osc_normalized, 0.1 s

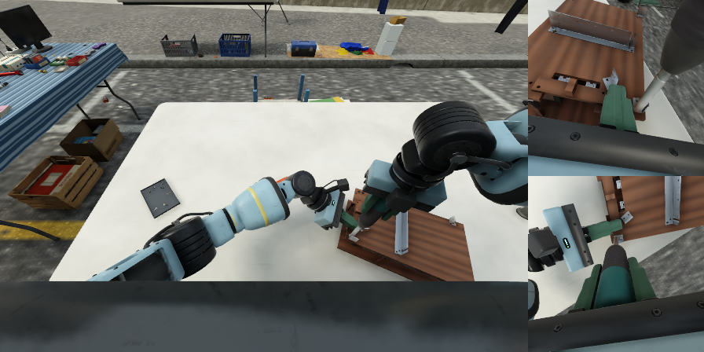R 354 -246 236, 0 0 -100, -40 -91 0, 32. L 379 -264 94, -37 -81 -45, -91 42 0, 0. Base. Camera 156 0 609, 62 0 -78, 0 -100 0

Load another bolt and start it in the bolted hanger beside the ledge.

[0.000, 0.000, 0.000, 0.000, 0.000, 0.000, 0.99, 0.000, 0.000, 0.000, 0.000, 0.000, 0.000, 1.00, 0.000, 0.000, 0.000]
